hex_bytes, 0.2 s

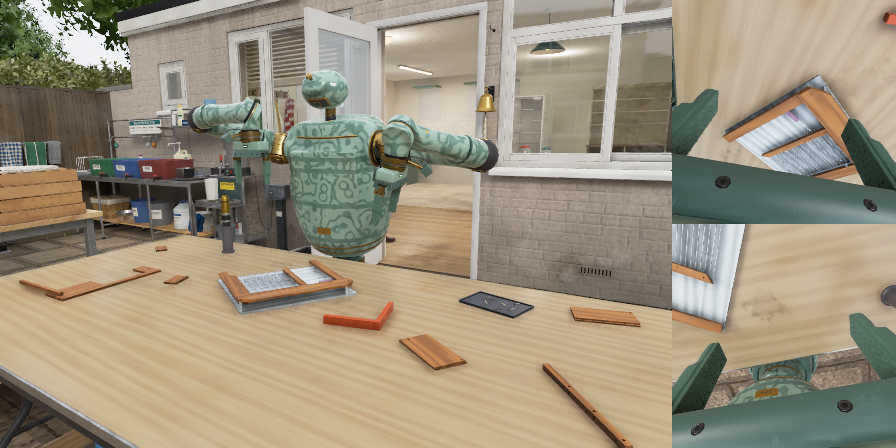R -267 138 1476, 0 100 0, -83 0 56, 110. L 124 205 1211, -17 97 15, -46 6 -89, 110. Base. Camera 1182, 0 19 98, 100 2 0

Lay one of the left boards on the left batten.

8008008008008008000006C389C86A829890BAC0008087FF7FF
